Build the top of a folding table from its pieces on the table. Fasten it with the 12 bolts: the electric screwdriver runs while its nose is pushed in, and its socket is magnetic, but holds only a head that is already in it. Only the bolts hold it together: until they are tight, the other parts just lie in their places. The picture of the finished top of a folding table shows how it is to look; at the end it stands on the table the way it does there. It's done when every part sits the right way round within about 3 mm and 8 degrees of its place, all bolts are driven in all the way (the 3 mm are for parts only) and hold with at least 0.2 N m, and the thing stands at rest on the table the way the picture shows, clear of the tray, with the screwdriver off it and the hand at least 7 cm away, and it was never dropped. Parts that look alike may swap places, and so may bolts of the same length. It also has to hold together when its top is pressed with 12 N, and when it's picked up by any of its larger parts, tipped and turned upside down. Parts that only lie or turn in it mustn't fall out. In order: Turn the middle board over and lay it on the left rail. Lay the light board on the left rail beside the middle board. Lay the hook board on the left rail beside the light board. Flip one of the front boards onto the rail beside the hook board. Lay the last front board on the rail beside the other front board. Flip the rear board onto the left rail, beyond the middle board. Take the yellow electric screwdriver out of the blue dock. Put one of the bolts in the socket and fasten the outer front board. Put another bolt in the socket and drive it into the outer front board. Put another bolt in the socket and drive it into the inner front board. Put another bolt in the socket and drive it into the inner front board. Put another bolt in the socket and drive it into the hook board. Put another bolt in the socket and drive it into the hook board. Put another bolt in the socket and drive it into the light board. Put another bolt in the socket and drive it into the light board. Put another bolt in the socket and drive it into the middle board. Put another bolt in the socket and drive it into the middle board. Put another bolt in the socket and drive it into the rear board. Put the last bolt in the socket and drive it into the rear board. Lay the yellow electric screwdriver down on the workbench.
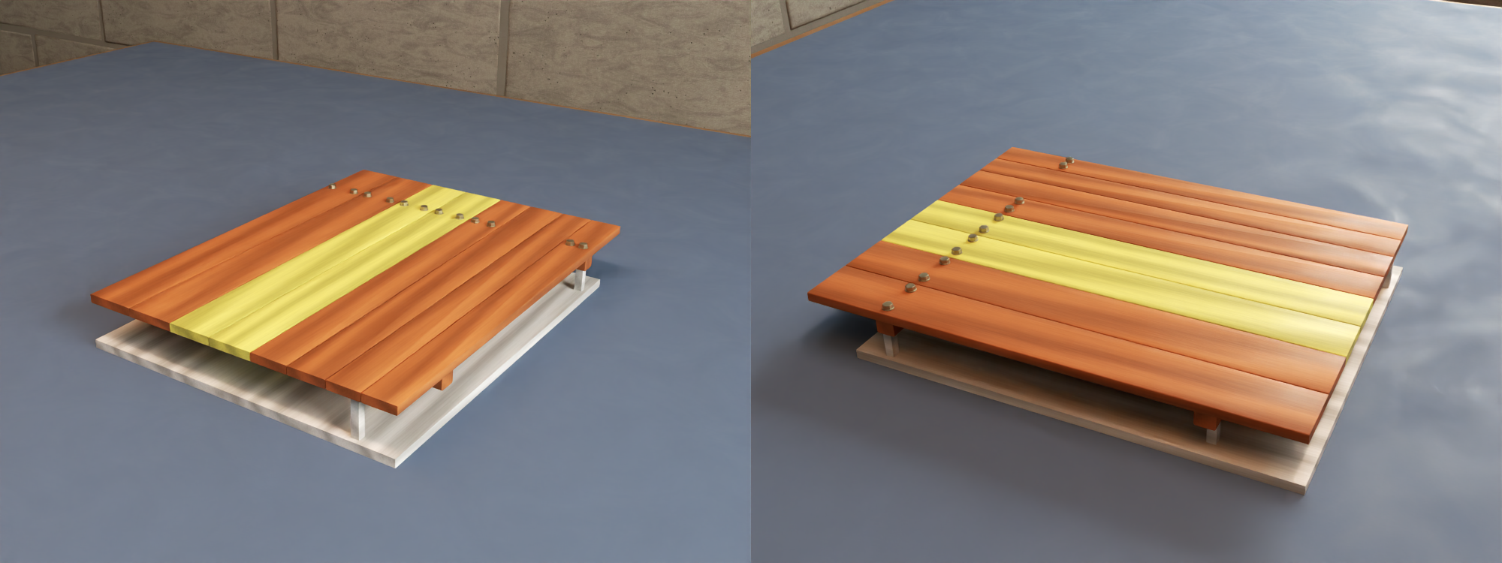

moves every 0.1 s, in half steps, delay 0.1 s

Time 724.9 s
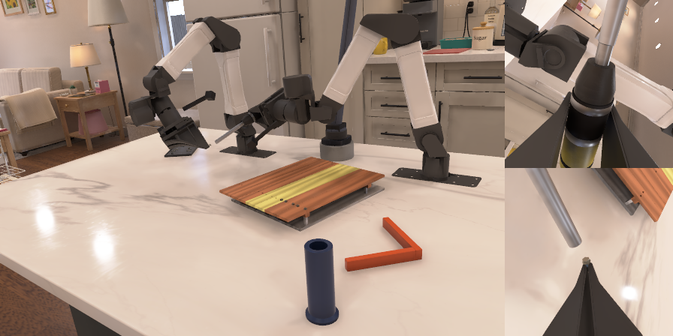C519 R464573536549565442489438422002 L492566555452510587456411486032

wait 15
R506496500
R508496503
R513498504500500500500
R516498504
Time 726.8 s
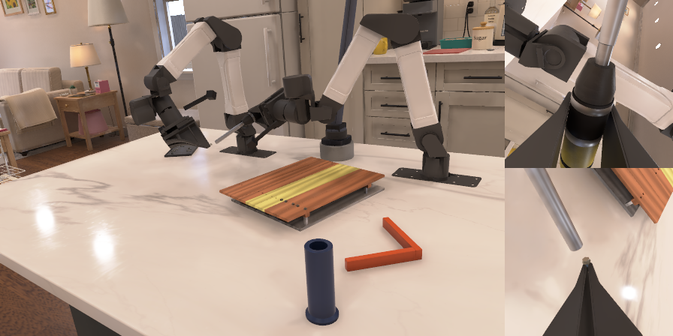C519 R464573537549565442490438422002 L492566555452510587456411486032

R516496504
hold
hold
hold
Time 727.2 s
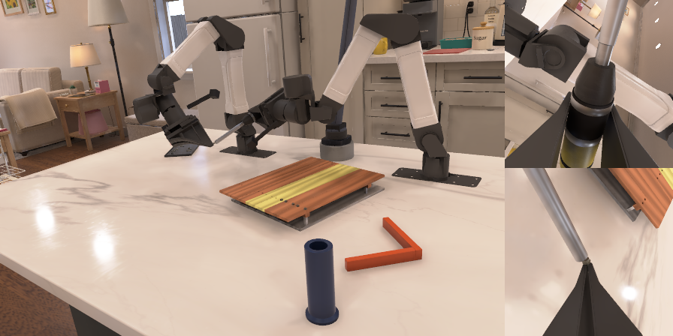C519 R466572537549565442490438422002 L492566555452510587456411486032

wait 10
R506498503
R507496504
R508496503
R508498503 L489452500
R510496504501500496500 L484454496501496524500
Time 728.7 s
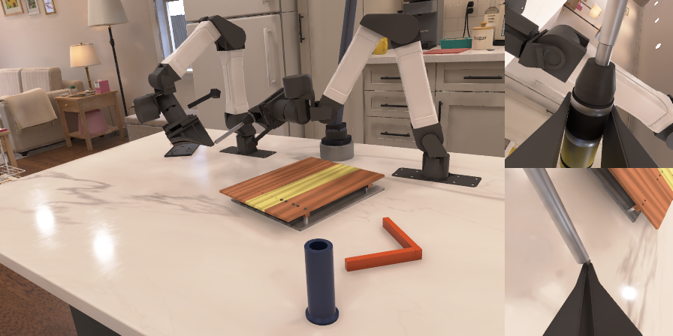C519 R467572538549565442490438422002 L492566555452510587456411486032

R513496507504500493500 L483454494501494524500
R511500508 L480450492500492525500
R513502510504498493500 L479446490500492525500
R516504510 L477446489500492525500
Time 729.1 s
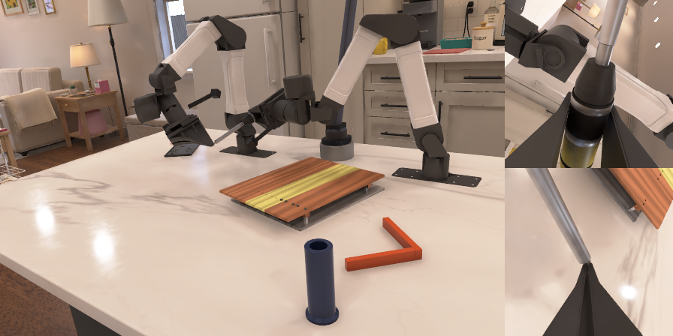C519 R467572538548565442490438422002 L491566554451509587457411485032

L476444487
L479446487
R514498508 L480450489501492524500
hold
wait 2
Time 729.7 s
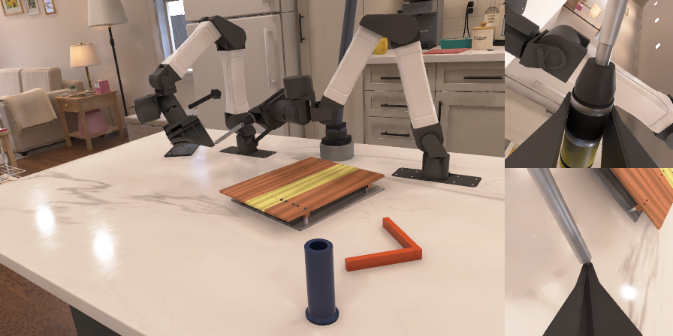C519 R467573538549565442490438422002 L491566554451510587456411485032

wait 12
R513498507501496496500
R514496506497494497500
R514496506493490501500 L479450487500494523500
R514494506492488506500
R516492504492488506500
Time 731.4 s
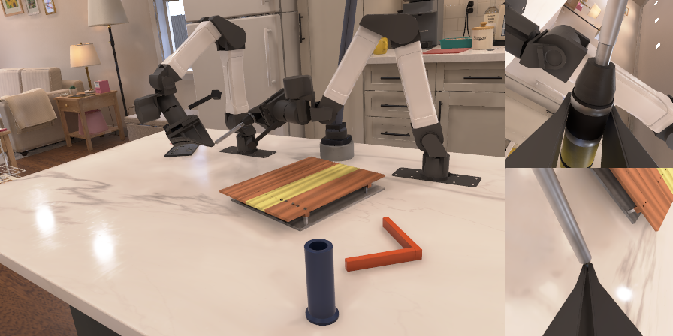C519 R467573538549564441494435424002 L491566554452510587456411486032

R516490504496488507500 L477448486499494521500
R517492506504486504500 L479448484496496518500
R517492506513486504500 L479448484492496517500
R518490507521486504500 L479448484489498517500
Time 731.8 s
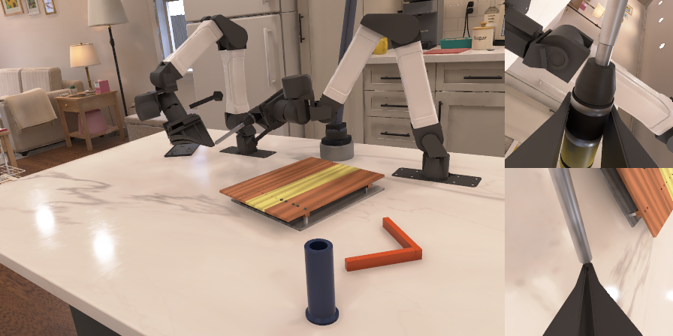C519 R467573538548567443506433426002 L492566554453512588455411488032

R520492508524486504500 L477448486487500516500
R520492508527486504500 L477446486487500516500
R521494510530488501500 L477446489487500516500
R520494511530488501500 L479444490489502517500
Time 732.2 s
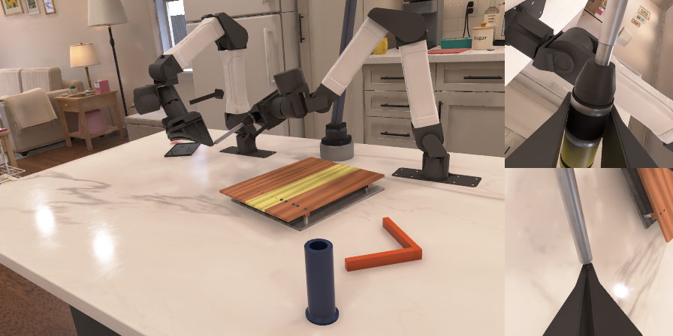C519 R467573538545578456519444419002 L492566554458521588451413498032

R518494513530488501500 L477444492487502518500
R518492513528488503500 L475442492487502518500
R518494513528488503500 L473442493487504518500
R520494514528488503500 L475442492487504518500
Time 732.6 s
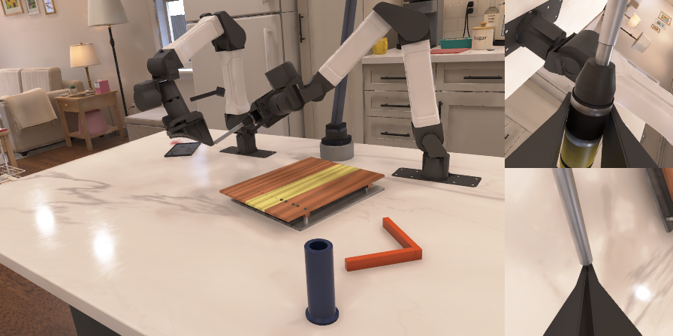C519 R468573539541587473529460413001 L493567554464532588447416508032

R521494513530488501497 L473442493487504518500
R520492514530488501500 L473442493489504520500
R520492514527490501500 L467444493493502521500
R518494516518494499505 L465448493496500524500
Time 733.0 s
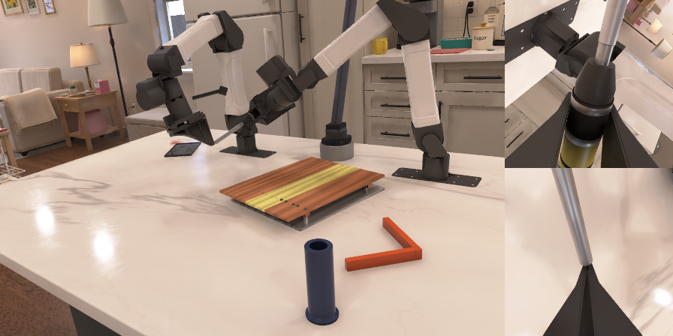C519 R468573539536593490538476411001 L494566554471542586442420519032

R520492517511498492490 L460448492499498527500
R521490516504502487500 L459448490501494533500
R524490516501504484500 L458448489504492533500
R524490516500504483500 L460450489
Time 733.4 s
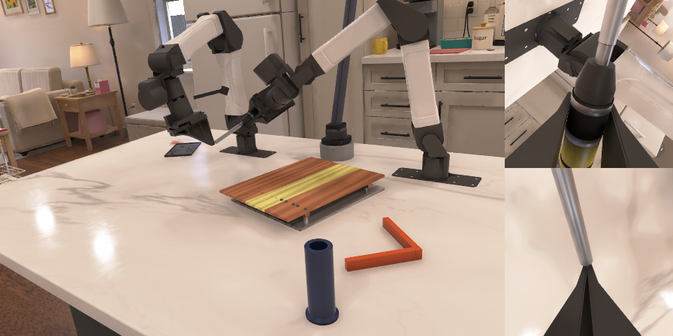C519 R468573539534594494540480411000 L494566554471543586442421520032

R523490514499502484500 L466450492504496530500
R514492508499502490500 L473450499504498527500
R507494501499502496500 L480452503504502524500
R499498496496500501500 L487452510506504520500
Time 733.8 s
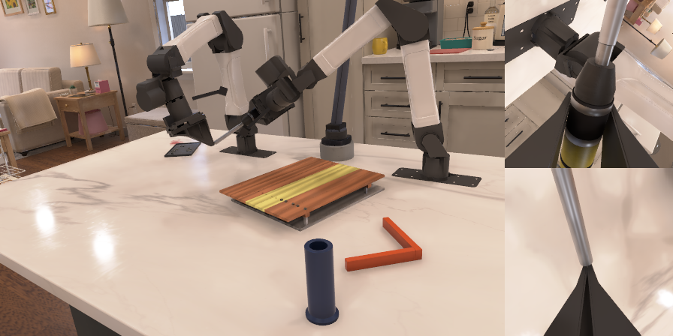C519 R467573539536593490538476410001 L494566554470540586443420517032

R493500493494500503505 L493452513507506518500
R492502492493500504500 L494452511509506517500
R490502490 L496454513510506516500
hold
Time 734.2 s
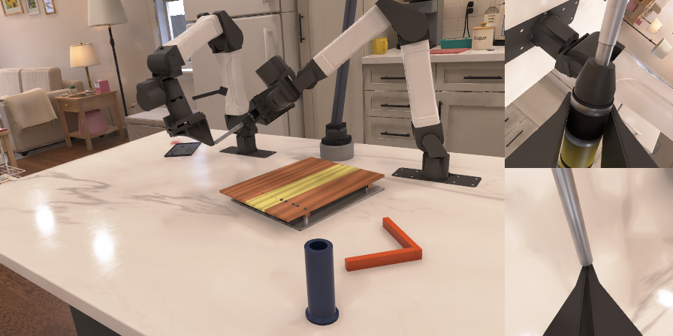C519 R467573539535593490538476411002 L495567555471540587442420518032

L496452513
hold
hold
R489502489
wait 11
R490502490 L496452513
R493502490 L494452511507506516500
R494500492494500503514 L494452511
L493452510
hold
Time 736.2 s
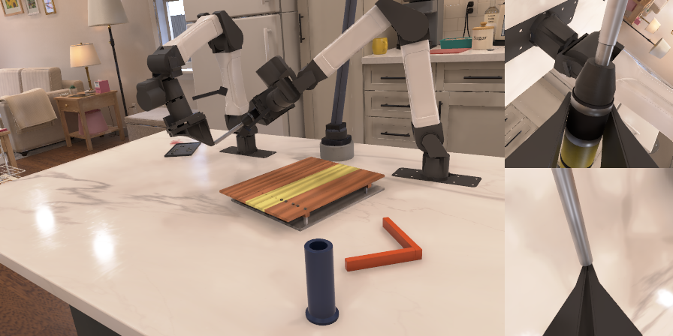C519 R467573539535593490538476411004 L494567554470540587443420517032

hold
R494500492
hold
hold
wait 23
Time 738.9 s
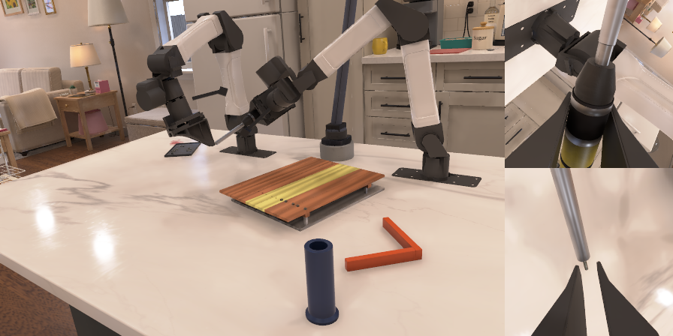C519 R467573539535593489538475411016 L495567554471540587442420517032

hold
hold
hold
hold
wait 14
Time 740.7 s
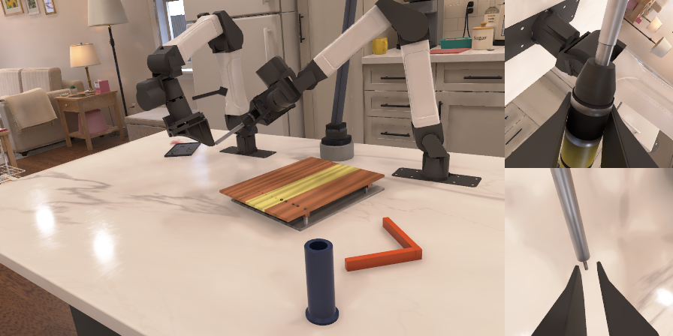C519 R467573539535593489538475411016 L495567554471540587442420517032

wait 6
R493498493496500501500 L492450511
R490498493 L494450511
R489496492 L496450510
R487496490499500501500 L499448507507502518500
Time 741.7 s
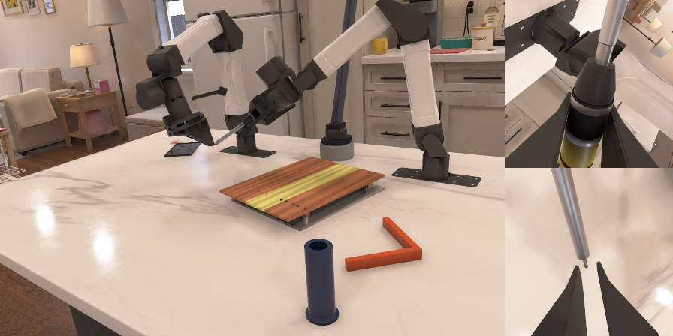C519 R467573539535593489538475411016 L495567555471540587442420517032

R486496492500500500500 L501444499508496514500
R489496494 L501438482511490511500
R492494497501500499500 L500432463516484507500
R493496493 L496428436520474503500
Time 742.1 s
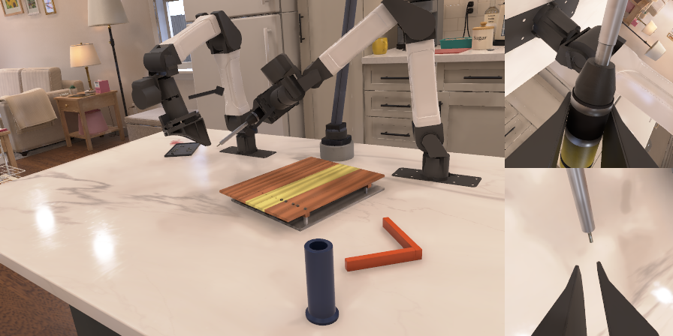C519 R465572537535593488538475411016 L497565553469539587439422512032

R494500480 L490422414524466499500
R494504466499498499495 L484420400528460497500
R499506448497498500500 L482424391531458494500
R507510431497498500497 L481430388534458494500
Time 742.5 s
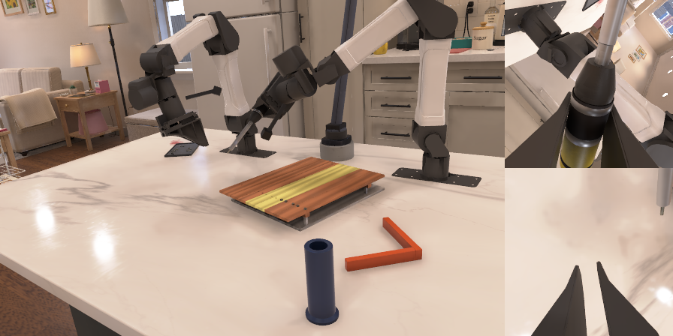C519 R463572534535593489538475411012 L498559536452532582429432485032

R515512414494496500500 L480438387534458494500
R527516405493496499500 L479442385535460496500
R542518404492496497500 L481444383535462499500
R562520409493494496500 L486442381535462501500
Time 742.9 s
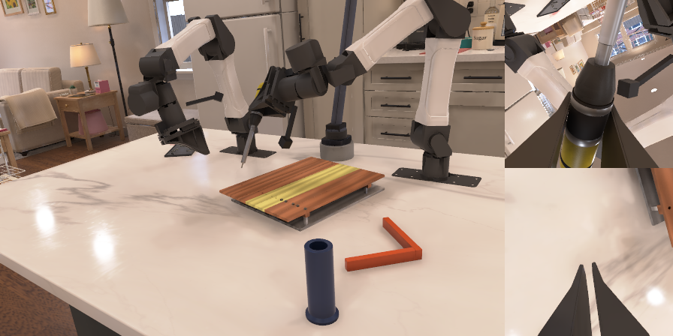C519 R466574519535593487540472413008 L495555514432523570430453447032

R578516419493494496500 L491440381535462501500
R586514431492494494500 L498440383535466501500
R592512439492494494500 L506444384535468504500
R589516448493494493500 L508450393531470506500
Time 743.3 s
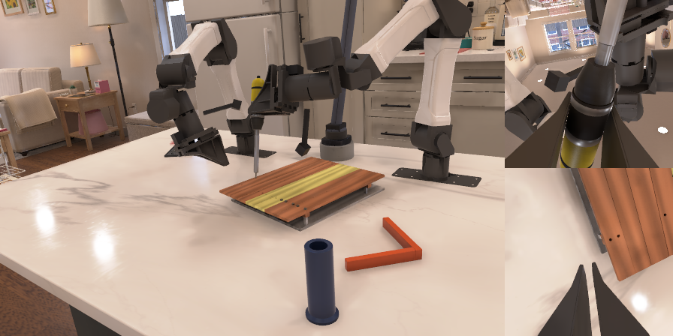C519 R480578503538591484543467416008 L494550490416514552446479419032

R583520456494494494500 L513456405527476507500
R568524466494494494500 L514468426521484510500
R552528476 L511480443513488510500
R537532486500498497500 L508488463504492510500
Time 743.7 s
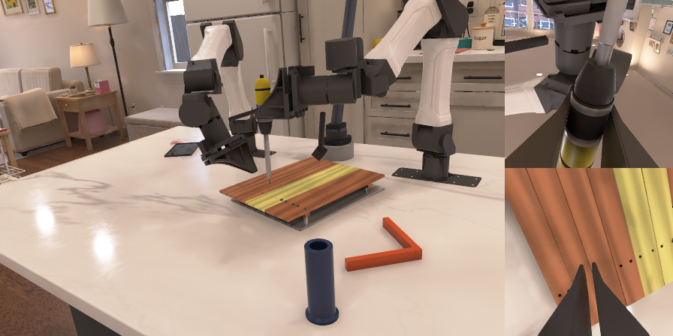C519 R496581494542589481545461420008 L497548471407507537463503407032

R518534496503498500500 L501488482499498510500
R504534501504498501500 L499482493
R497532506506500503500 L496476496
R499530507506500506500
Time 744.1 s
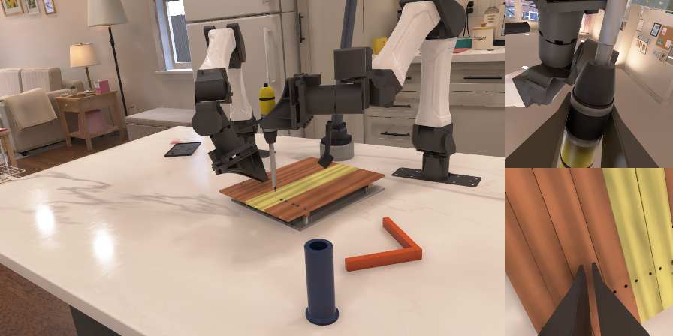C519 R500586493543589482546462420008 L498552467406506534467510406032

R493538510507500507500
R492542511510500507500
R493546513
R493548513
R494548514511500508500
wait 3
R493550513
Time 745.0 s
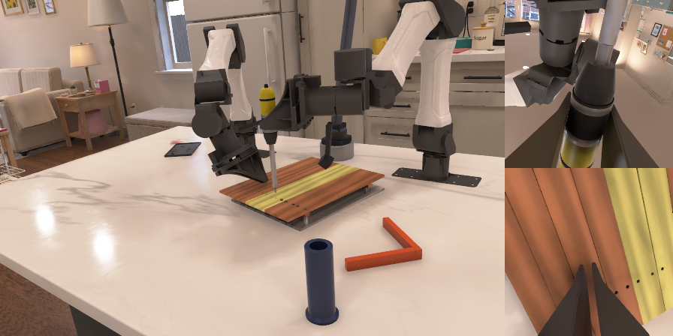C519 R500587493543589482546462420007 L498552467406506534467510406032

hold
hold
hold
hold
hold
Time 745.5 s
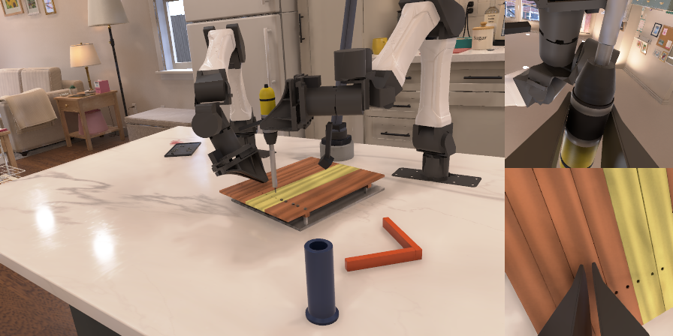C519 R500587493543589482546462420007 L498552467406506534467510406032

hold
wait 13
L494472497490500513500
L494474497
L494478494
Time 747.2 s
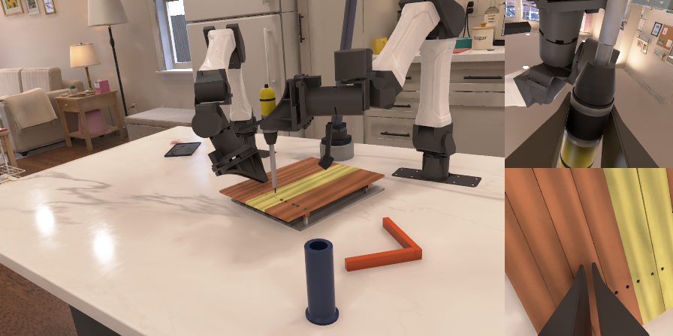C519 R500587493543589482546462420007 L498552467406506534467509406032

L493480496
L493482496
L493480496
L493476496
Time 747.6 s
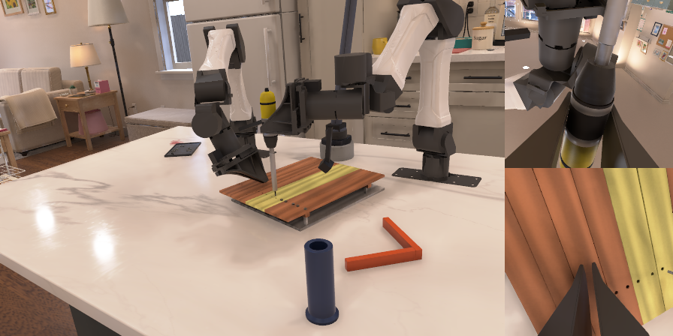C519 R500587493543589482546462420007 L498554467406506534467509406032

hold
hold
hold
hold
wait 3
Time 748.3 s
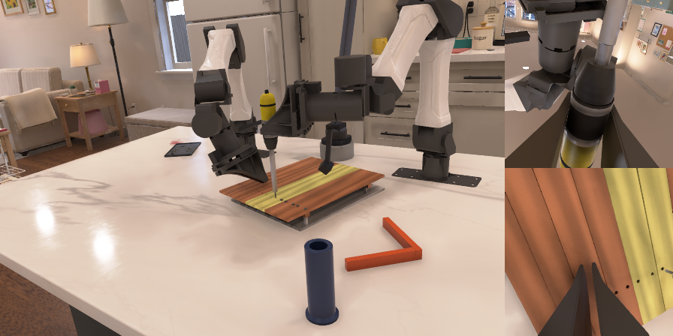C519 R500587493543589482546462420007 L498555467406506534467509406032

hold
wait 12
L493470499
L494466500490500513500
L496464501489500514500
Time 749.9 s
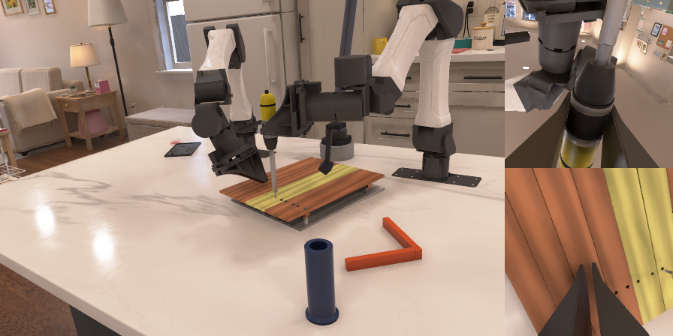C519 R500587493543589482546462420007 L498555467406506534467509406032

hold
hold
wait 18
L494474497493500510500
L496490496494500506500
